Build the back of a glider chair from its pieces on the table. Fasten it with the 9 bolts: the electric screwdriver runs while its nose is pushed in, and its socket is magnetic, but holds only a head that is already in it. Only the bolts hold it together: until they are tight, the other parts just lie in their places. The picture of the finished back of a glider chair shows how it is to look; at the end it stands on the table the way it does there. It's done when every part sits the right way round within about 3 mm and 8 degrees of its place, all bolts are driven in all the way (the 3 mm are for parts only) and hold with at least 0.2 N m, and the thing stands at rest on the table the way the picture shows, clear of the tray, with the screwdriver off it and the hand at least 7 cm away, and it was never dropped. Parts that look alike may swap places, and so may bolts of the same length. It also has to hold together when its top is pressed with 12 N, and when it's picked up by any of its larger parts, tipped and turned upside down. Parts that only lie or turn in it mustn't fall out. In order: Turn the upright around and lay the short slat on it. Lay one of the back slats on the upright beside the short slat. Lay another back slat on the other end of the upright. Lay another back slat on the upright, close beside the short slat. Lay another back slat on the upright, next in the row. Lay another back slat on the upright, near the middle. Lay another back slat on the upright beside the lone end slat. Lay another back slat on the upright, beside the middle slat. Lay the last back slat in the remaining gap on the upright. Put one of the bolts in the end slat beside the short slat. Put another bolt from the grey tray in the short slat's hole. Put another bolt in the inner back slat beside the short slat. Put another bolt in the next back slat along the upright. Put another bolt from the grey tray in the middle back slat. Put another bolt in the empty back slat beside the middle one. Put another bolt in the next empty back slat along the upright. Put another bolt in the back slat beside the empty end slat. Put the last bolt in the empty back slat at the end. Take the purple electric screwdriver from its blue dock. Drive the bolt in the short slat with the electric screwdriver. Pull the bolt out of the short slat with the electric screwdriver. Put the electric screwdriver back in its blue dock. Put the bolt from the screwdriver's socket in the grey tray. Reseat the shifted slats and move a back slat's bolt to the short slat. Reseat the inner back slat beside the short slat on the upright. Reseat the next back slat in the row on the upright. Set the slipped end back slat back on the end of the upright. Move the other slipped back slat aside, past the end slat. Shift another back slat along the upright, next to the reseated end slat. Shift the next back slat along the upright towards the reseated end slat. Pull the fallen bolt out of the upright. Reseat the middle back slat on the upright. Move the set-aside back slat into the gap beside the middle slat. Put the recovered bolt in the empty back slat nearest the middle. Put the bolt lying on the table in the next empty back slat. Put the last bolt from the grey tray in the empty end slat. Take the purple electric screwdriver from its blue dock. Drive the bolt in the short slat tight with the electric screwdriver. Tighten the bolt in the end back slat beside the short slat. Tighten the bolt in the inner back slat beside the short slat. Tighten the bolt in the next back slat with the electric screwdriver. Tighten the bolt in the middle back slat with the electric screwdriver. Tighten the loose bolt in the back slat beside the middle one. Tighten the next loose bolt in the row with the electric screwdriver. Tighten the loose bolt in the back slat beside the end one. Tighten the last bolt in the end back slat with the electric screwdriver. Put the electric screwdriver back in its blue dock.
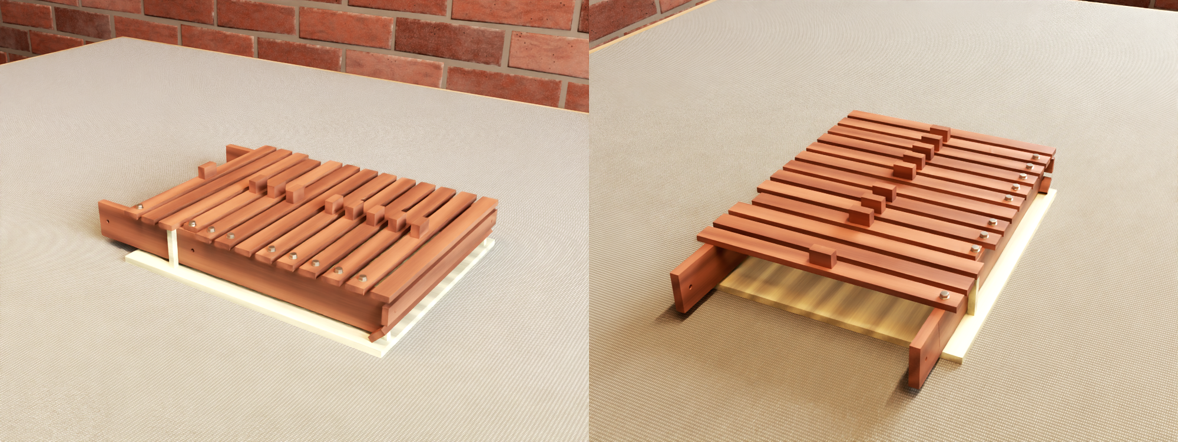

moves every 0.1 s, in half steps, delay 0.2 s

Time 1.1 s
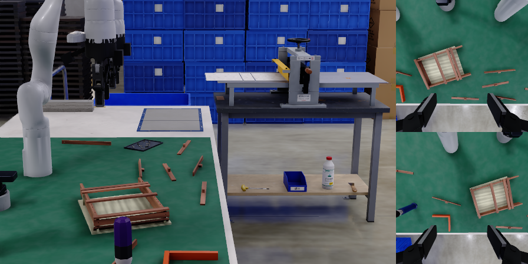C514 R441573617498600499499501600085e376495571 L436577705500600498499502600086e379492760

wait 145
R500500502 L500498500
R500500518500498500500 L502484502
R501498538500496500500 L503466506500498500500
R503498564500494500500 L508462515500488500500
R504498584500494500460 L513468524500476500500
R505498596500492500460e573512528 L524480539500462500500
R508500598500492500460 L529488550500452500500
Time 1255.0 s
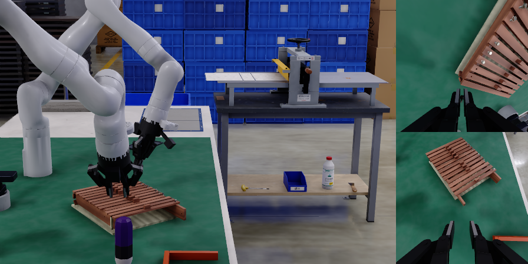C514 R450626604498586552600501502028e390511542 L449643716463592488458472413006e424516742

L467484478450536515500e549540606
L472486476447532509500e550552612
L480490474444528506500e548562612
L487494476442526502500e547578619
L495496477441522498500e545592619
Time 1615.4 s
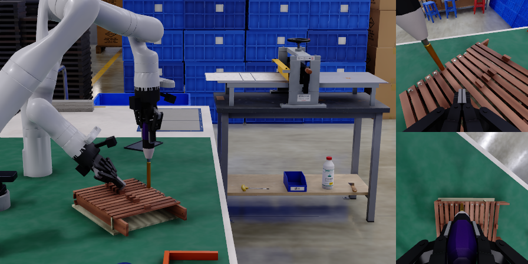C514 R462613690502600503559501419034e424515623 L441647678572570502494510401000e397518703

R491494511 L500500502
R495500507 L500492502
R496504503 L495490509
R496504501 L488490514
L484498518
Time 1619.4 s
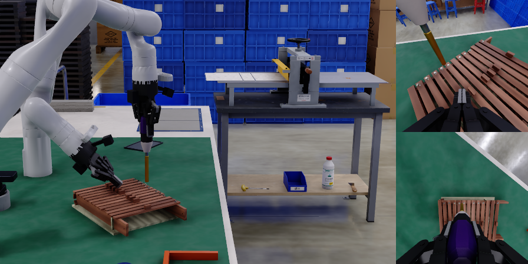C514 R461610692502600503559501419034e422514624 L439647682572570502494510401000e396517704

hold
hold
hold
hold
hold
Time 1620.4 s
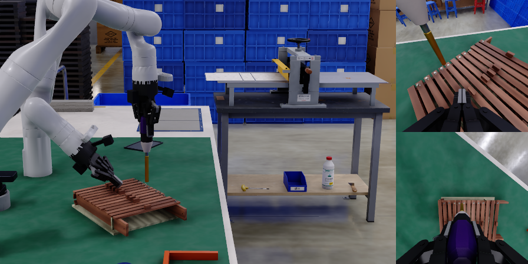C514 R461610692502600503559501419034e422514624 L439647682572570502494510401000e396517704

hold
hold
hold
hold
hold
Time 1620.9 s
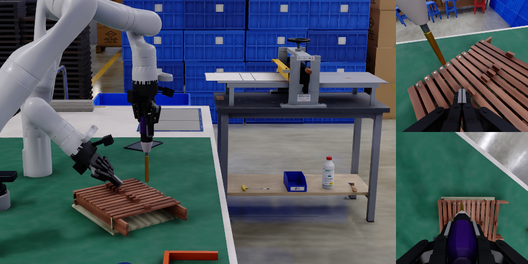C514 R461610692502600503559501419034e422514624 L439647682572570502494510401000e396517704

hold
hold
hold
hold
hold
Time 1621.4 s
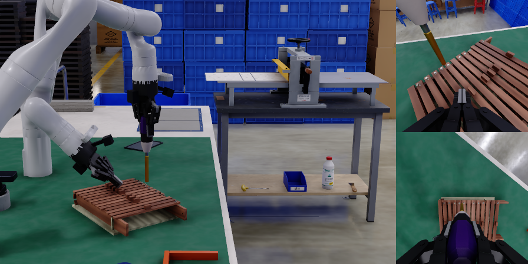C514 R461610692502600503559501419034e422514624 L439647682572570502494510401000e396517704

hold
hold
hold
hold
hold
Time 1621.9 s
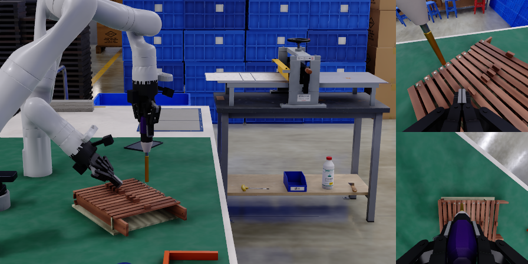C514 R461610692502600503559501419034e422514624 L439647682572570502494510401000e396517704

hold
hold
hold
hold
hold
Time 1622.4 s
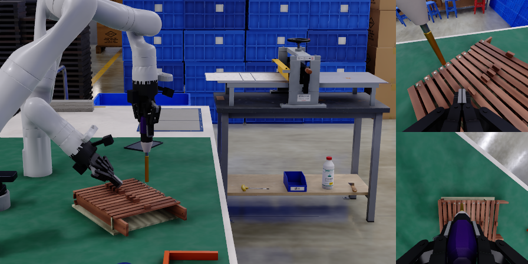C514 R461610692502600503559501419034e422514624 L439647682572570502494510401000e396517704

hold
hold
hold
hold
hold
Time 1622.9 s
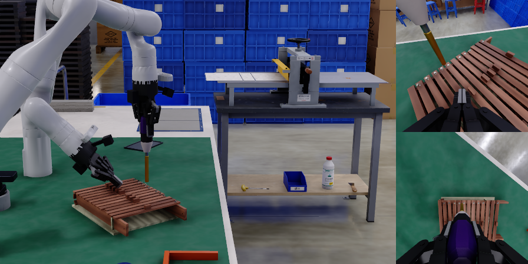C514 R461610692502600503559501419034e422514624 L439647682572570502494510401000e396517704

hold
hold
hold
hold
hold
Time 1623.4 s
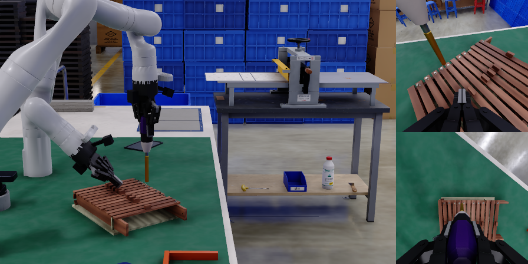C514 R461610692502600503559501419034e422514624 L439647682572570502494510401000e396517704

hold
hold
hold
hold
R500498502
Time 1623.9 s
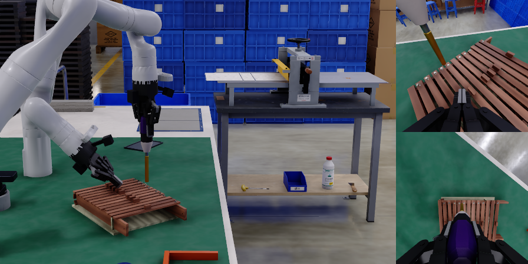C514 R461610692502600503559501419034e422514624 L439647682572570502494510401000e396517704

R497500508
R493502511
R493504511
R497504506
R497504505
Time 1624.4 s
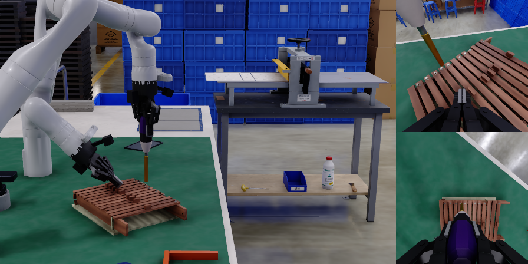C514 R460610693502600503559501419034e422514625 L439647682572570502494510401000e396517704

R496502503
R498502500
R500502500
R502502500
R502502500
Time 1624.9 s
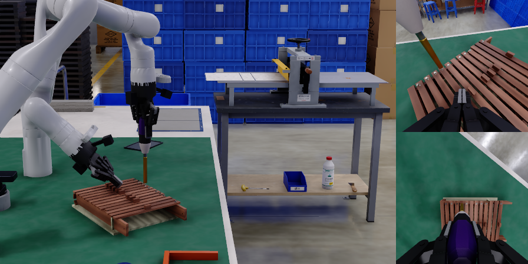C514 R459611694502600503559501419034e422514626 L439647682572570502494510401000e396517704

R500502500
R498502500
R498502500
R500502500
R500504498
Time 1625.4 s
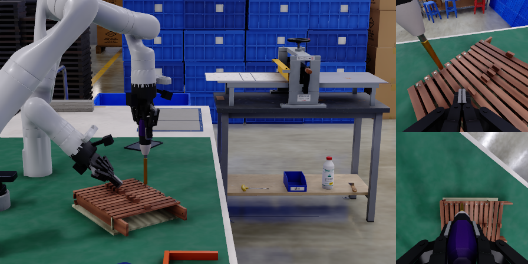C514 R459612694502600503559501419034e423515626 L439647682572570502494510401000e396517704

hold
R500506498
hold
R500506500
hold
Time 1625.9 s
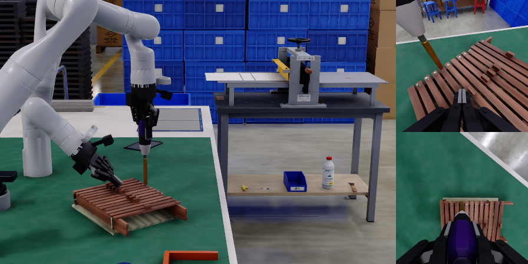C514 R459612694502600503559501419034e423514626 L439647682572570502494510401000e396517704

hold
hold
hold
hold
hold
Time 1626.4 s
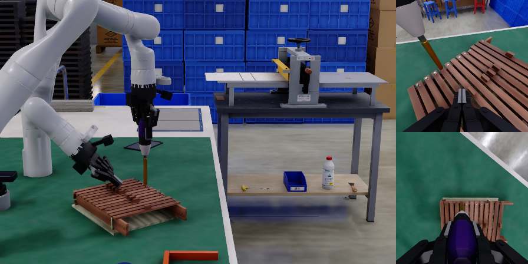C514 R459612694502600503559501419034e423515626 L439647682572570502494510401000e396517704

hold
hold
hold
hold
hold
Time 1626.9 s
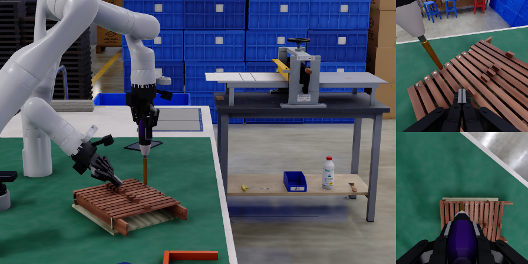C514 R459612694502600503559501419034e423515626 L439647682572570502494510401000e396517704

hold
hold
hold
hold
hold
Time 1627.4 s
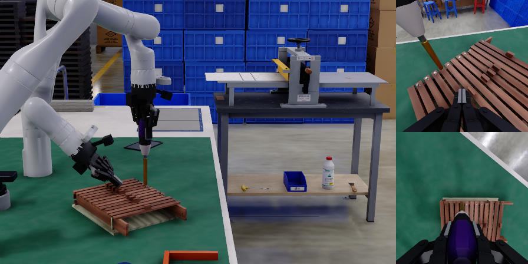C514 R459612694502600503559501419034e423515626 L439647682572570502494510401000e396517704

hold
hold
hold
hold
hold
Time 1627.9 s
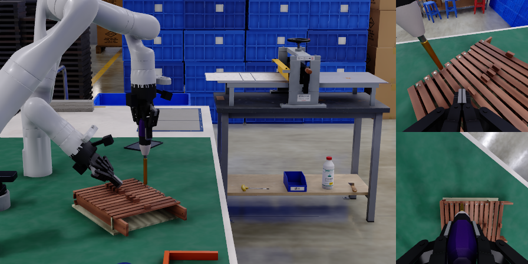C514 R459612694502600503559501419034e423515626 L439647682572570502494510401000e396517704

hold
hold
hold
hold
hold
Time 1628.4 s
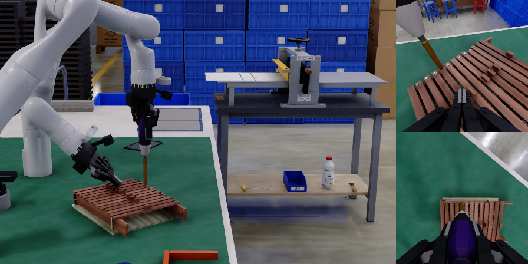C514 R459612694502600503559501419034e423515626 L439647682572570502494510401000e396517704

hold
hold
hold
hold
hold
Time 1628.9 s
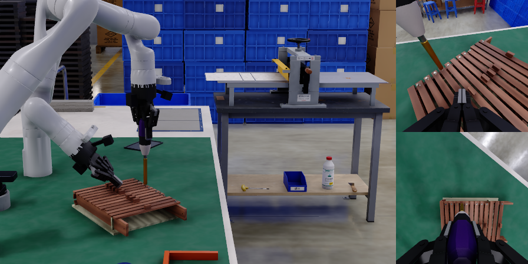C514 R459612694502600503559501419034e423515626 L439647682572570502494510401000e396517704

hold
hold
hold
hold
hold
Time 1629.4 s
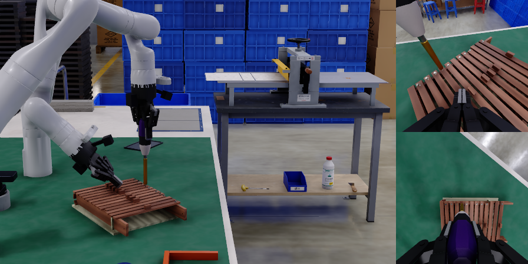C514 R459612694502600503559501419034e423515626 L439647682572570502494510401000e396517704

hold
hold
hold
hold
hold
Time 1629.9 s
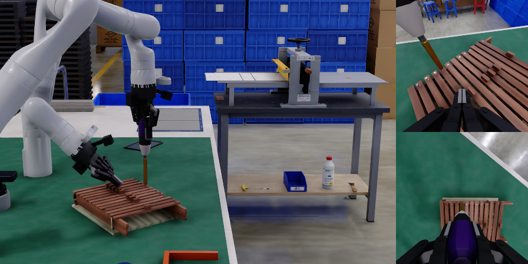C514 R459612694502600503559501419034e423515626 L439647682572570502494510401000e396517704

hold
hold
hold
hold
hold
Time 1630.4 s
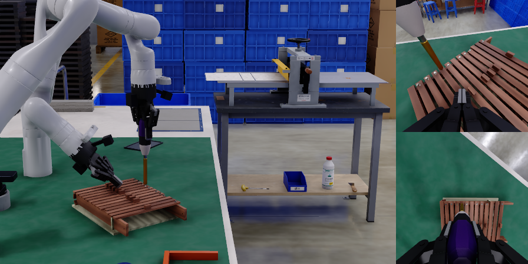C514 R459612695502600503559501419034e423515626 L439647682572570502494510401000e396517704

hold
hold
hold
hold
hold
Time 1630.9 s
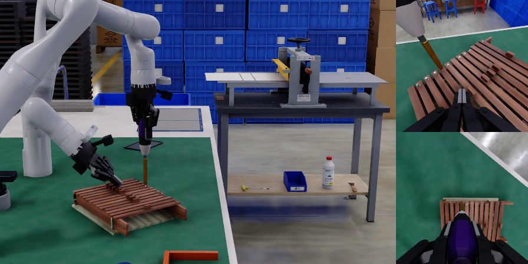C514 R459612695502600503559501419034e423515626 L439647682572570502494510401000e396517704

hold
hold
hold
hold
hold
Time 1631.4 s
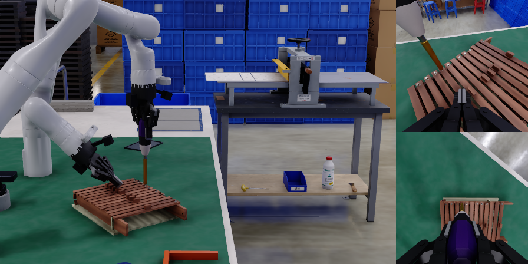C514 R459612694502600503559501419034e423515626 L439647682572570502494510401000e396517704

hold
hold
hold
hold
hold
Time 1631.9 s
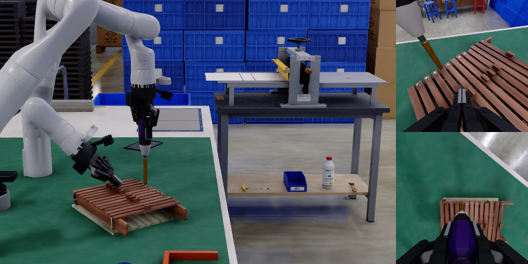C514 R459612694502600503559501419034e423515626 L439647682572570502494510401000e396517704

hold
hold
R500508500
hold
R500508500
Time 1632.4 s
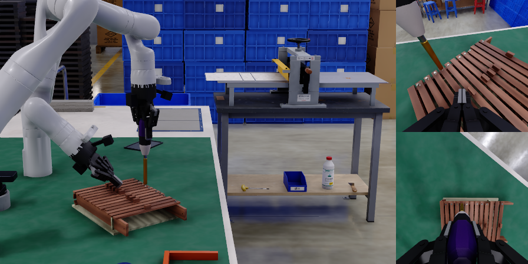C514 R459612694502600503559501419034e423515626 L439647682572570502494510401000e396517704

R500508500
R500510500
hold
R498510500
hold
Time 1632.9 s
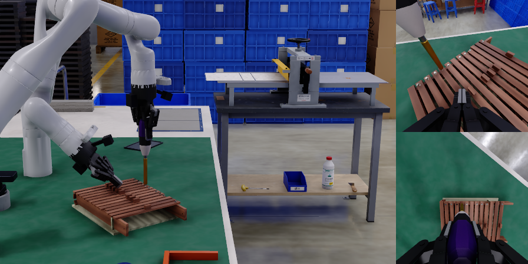C514 R459613695502600503559501419034e423515627 L439647682572570502494510401000e396517704

hold
hold
hold
hold
hold
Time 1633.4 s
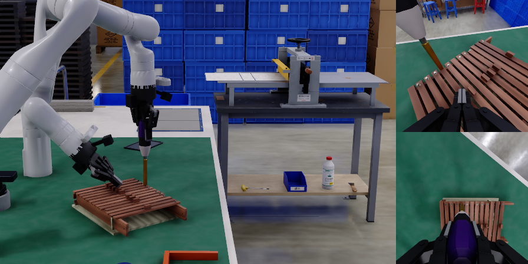C514 R459613695502600503559501419034e423515627 L438647682572570502494510401000e396517704

hold
hold
hold
hold
hold
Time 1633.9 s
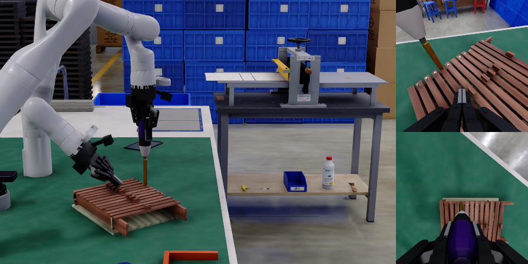C514 R459613695502600503559501419034e423515627 L438647682572570502494510401000e396517704

hold
hold
hold
hold
hold
